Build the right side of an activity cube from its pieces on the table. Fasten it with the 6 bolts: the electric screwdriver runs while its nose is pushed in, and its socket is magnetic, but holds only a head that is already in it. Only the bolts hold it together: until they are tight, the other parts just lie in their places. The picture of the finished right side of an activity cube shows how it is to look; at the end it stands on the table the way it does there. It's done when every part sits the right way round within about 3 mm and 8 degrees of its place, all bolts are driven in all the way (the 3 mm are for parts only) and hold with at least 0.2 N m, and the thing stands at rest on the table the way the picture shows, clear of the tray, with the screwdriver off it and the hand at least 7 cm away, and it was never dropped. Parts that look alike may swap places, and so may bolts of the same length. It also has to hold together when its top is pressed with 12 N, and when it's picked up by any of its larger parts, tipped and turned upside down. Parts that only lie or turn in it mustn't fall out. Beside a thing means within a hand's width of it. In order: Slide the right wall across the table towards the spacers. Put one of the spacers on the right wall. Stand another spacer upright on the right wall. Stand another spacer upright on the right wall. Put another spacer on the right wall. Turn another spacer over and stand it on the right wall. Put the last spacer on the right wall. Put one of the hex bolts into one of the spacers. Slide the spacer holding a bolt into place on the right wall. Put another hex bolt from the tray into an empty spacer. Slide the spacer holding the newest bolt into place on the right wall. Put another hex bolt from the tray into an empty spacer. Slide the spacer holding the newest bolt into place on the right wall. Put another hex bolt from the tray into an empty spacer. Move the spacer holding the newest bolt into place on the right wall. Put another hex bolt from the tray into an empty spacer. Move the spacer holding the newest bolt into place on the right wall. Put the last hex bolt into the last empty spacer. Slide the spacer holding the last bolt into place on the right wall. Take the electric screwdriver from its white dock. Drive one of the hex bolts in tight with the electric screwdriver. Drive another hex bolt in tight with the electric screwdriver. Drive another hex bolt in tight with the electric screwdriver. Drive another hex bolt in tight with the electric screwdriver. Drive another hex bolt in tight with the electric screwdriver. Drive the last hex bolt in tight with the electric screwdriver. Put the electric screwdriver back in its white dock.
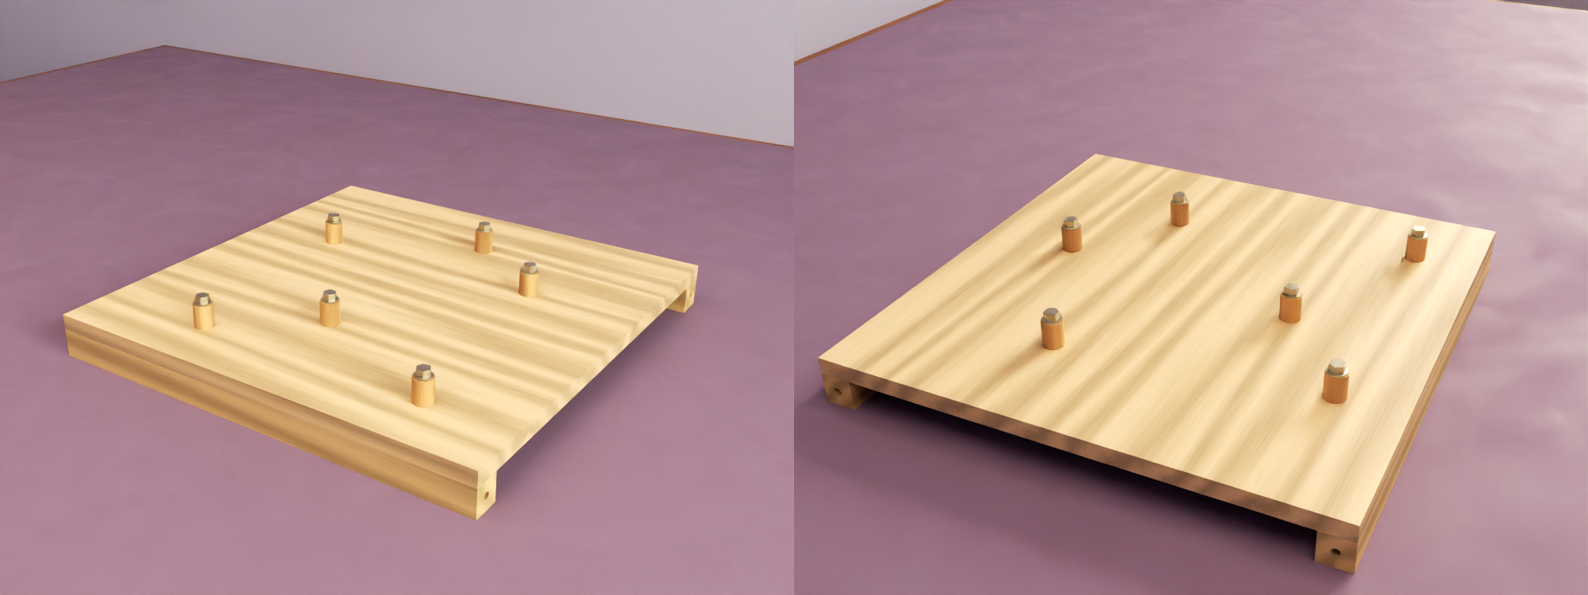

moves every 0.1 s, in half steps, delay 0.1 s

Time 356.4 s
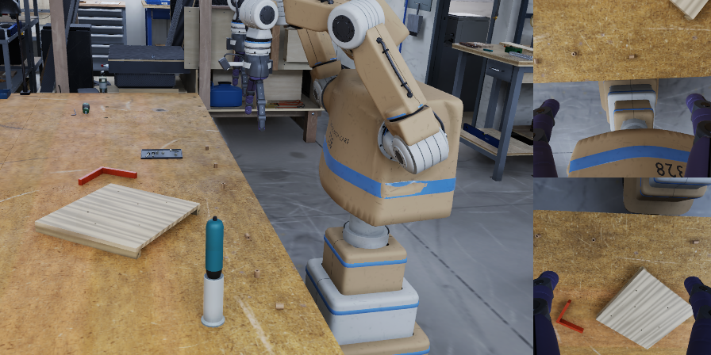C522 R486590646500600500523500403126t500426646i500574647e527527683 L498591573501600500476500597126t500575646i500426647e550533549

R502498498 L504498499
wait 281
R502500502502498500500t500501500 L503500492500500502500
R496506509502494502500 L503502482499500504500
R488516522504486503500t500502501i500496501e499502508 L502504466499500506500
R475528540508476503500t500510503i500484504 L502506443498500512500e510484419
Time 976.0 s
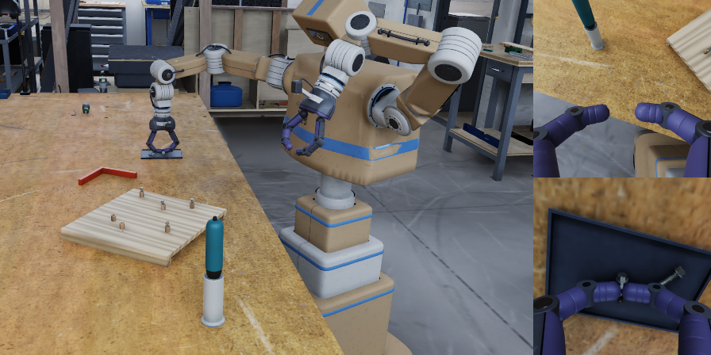C522 R413677744499600499408499461000t500491628i500507628e460589763 L520601540456585471444500583023t500520630i500481631e602547545

Rt500502500i500497500
hold
hold
hold
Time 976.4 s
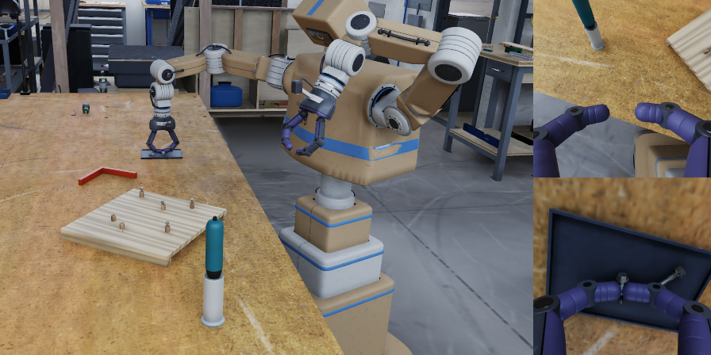C522 R413677744500600500408499461000t500491629i500508629e460589763 L520601540456585471444500583023t500520630i500481631e602547545

hold
Rt500503499i500495498
Re500524500
Rt500504498i500494497 Le497500501
Re498514499
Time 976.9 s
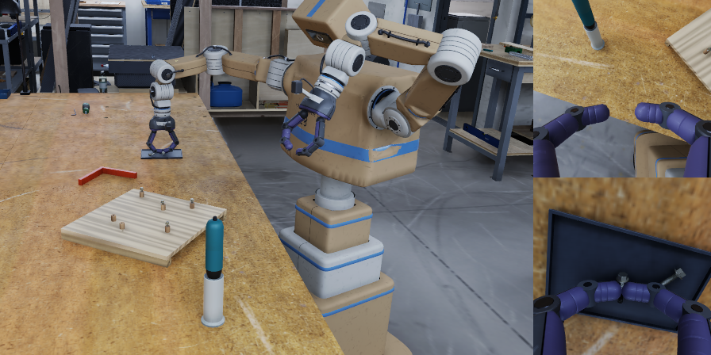C522 R413677744500600500408499461000t500491629i500508629e460591763 L521602539456585471444500583023t500520630i500481631e602548546

Rt500503499 Le498492496
Rt500504499
R503494499t500503499
R504490500t500504498i500493496
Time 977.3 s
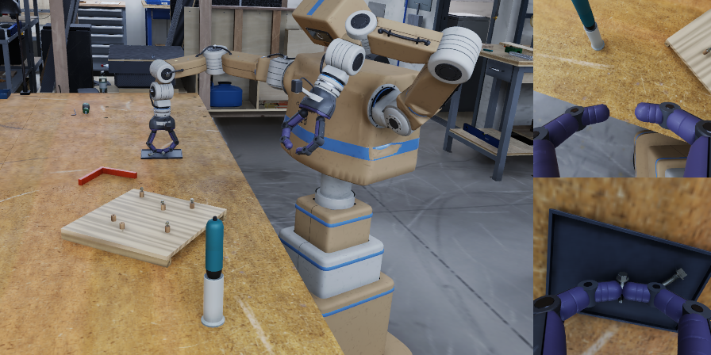C522 R413676744500600500408500461000t500492629i500508629e460590763 L520601540456585471444500583023t500520630i500481631e602547545

R503482499
R502476501500498500500
R503474499502490501500
R503478495502476501500e497484494
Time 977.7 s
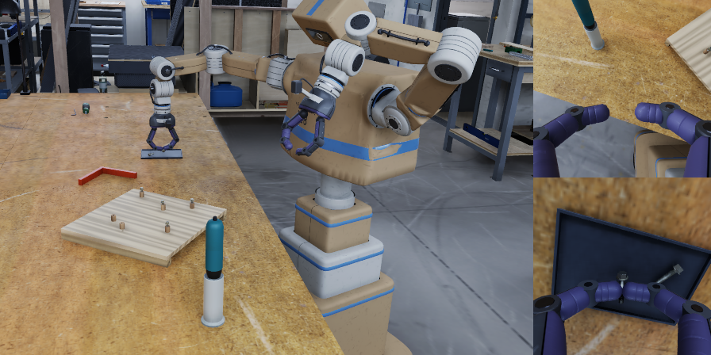C522 R413673744499600500409499459000t500492629i500508629e460589763 L520601540456585471444500583023t500520630i500481631e602547545

R503484490504460500500 Le497500501
R503490488507446500500e490484485
R504496489508436498500
R502492485507434500500
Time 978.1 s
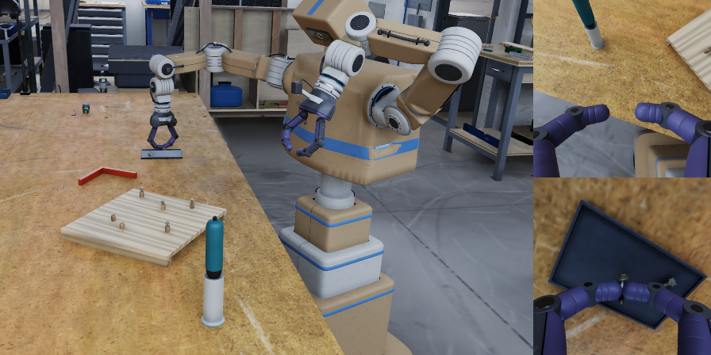C522 R413671742499600503430502429000t500492629i500508629e459586761 L520601540456585471444500583023t500520630i500481631e602546545

R507500488508434498500
R505496487508432498500
R505496487509432496500e489488482
R504496486509432496500 Le497508501
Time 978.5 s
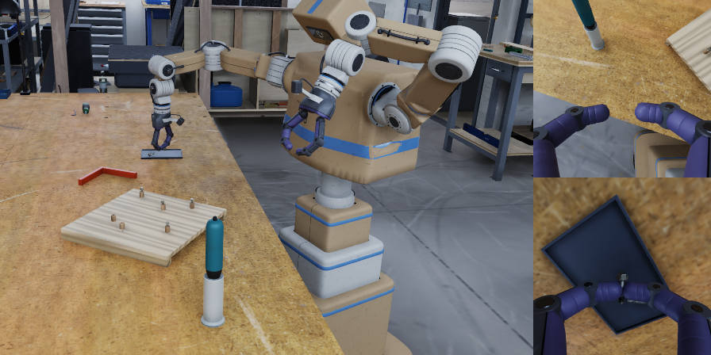C522 R413671740498600509471508405000t500492629i500508629e457585759 L520601540456585471444500583023t500520630i500481631e602546545

R504496486508432493500e489490480
R504496489509432492500i500492496
R504492486509432492500
R505498487509432492500
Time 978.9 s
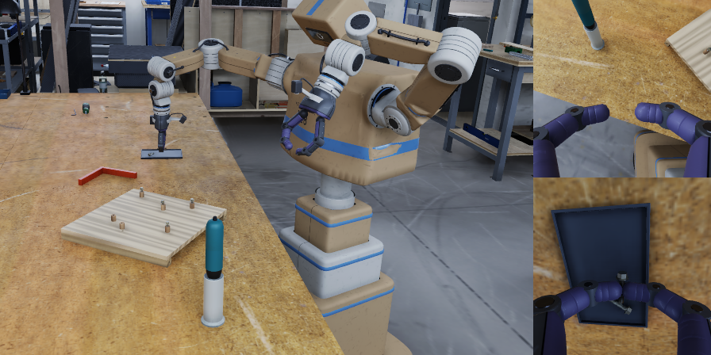C522 R413671737498599514520514403000t500492629i500507630e456584756 L520601540456585471444500583023t500520630i500481631e602546545

R505498487508432491500
R505496487509434489500t500504498
R505496487509434489500e489488475
R505496487509432489500i500493495
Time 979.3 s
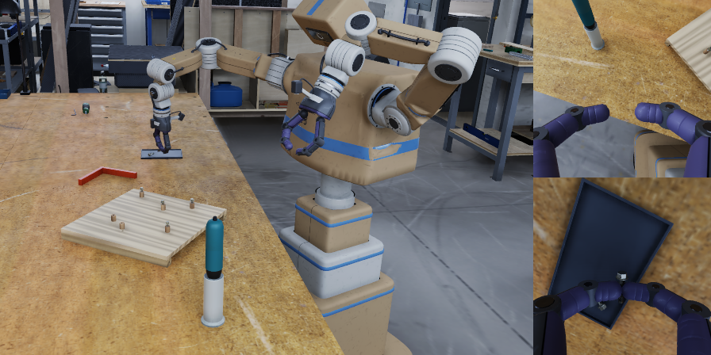C522 R414671734497598519564517425000t500492629i500507630e454582752 L520601540456585471444500583023t500520630i500481631e602547545

R505496487510434487500
R504496486511434485500
R503498488511434485500
R504498489511434485500
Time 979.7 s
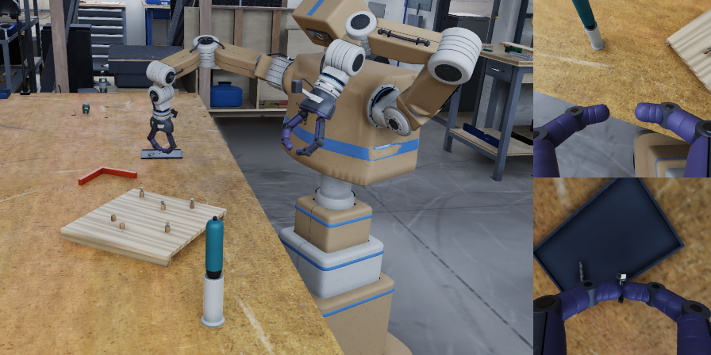C522 R414671732496597525593512466000t500492629i500507630e452581747 L520601539456585471444500583023t500520630i500481631e602547545

R504496489511436485500
R504496489509440484500e491488472
R503500490508450486500
R504506493506464490500
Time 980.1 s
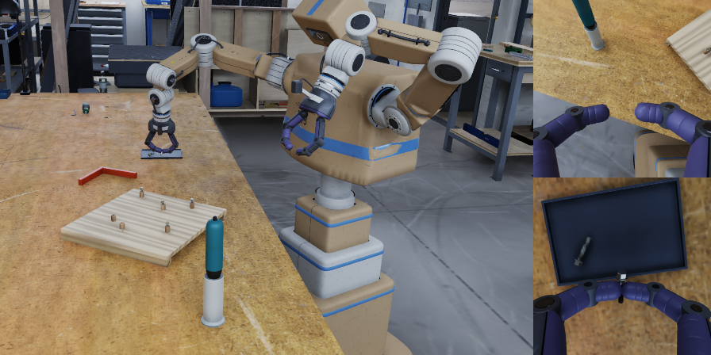C522 R415671730495595530600503508000t500492629i500507630e450579743 L520601539456585471444500583023t500520630i500481631e602546545

R504512498503478495500
R503512499501490498500i500492495
R503508499
hold
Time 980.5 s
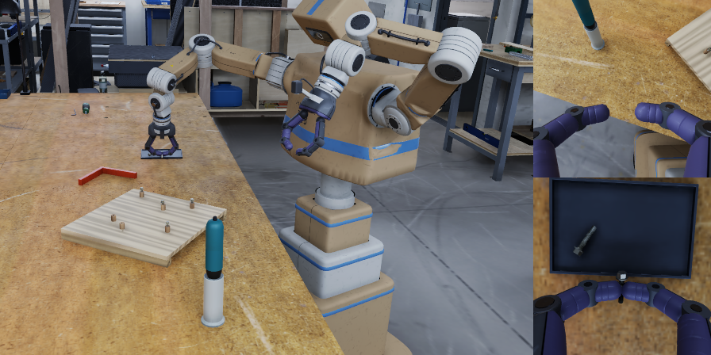C522 R415674729495595531598500518000t500492630i500507630e450580741 L520601540456585471444500583023t500520630i500481631e602546545

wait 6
Ri500492494
hold
hold
hold
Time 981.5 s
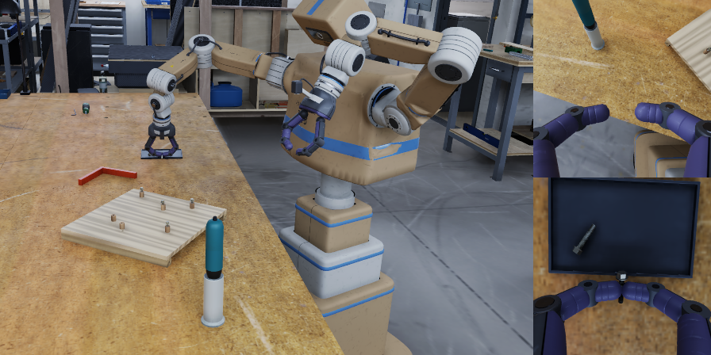C522 R415674729495595531598500518000t500492630i500507630e450580741 L520601539456585471444500583023t500520630i500481631e602546545

hold
hold
hold
hold
hold
hold
hold
hold
hold
Rt500503499
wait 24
R503500499
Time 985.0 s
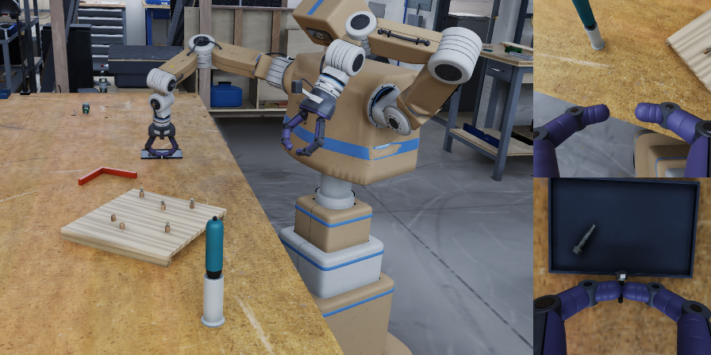C522 R415674729494595531598500518000t500491630i500507630e450580741 L520601539456585471444500583023t500520630i500481631e602546545

R504502498
R502504497
R503504499t500503499i500494496
R502502501t500501500i500498499
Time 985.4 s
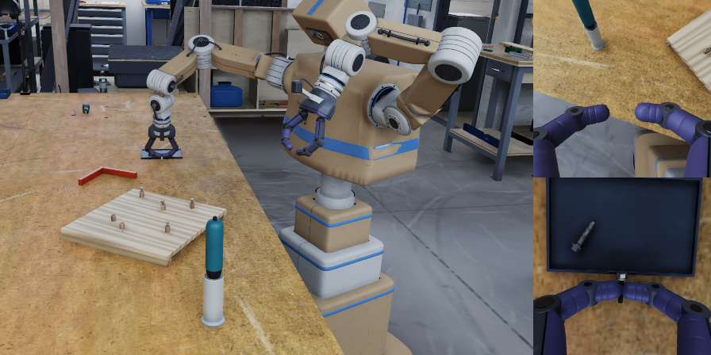C522 R415675728495595531598500518000t500491630i500507630e449581741 L520601539456585471444500583023t500520630i500481631e602546545

Rt500499500i500501500
Rt500498500i500503500
hold
hold
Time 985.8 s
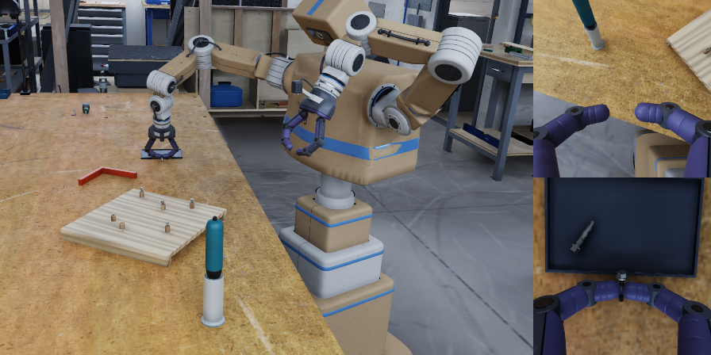C522 R415676729494595531598500518003t500489630i500509630e449581741 L520601539456585471444500583023t500520630i500481631e602546545

Rt500497500i500504501
Rt500497500
hold
hold
R503498499498500499500
